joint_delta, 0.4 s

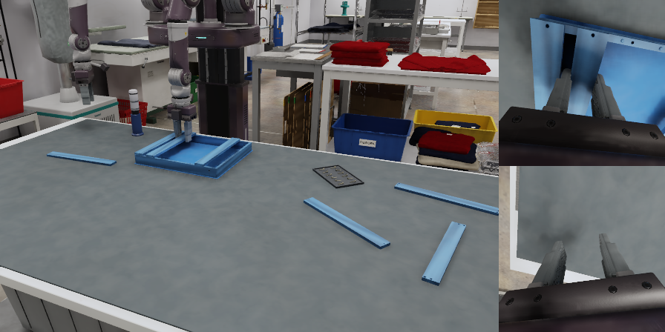R joints 24 51 23 100 2 6 34, 382 -330 136, 0 0 -100, 87 50 0, 50. L joints -13 62 37 79 5 2 8, 391 113 38, 0 0 -100, 0 100 0, 32. Torso joints 851. Base. Camera 1643 933 532, -85 -37 -38, -40 92 0

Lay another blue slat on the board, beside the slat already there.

R500499500501500500499500 L499502497502494500507515 B500500500
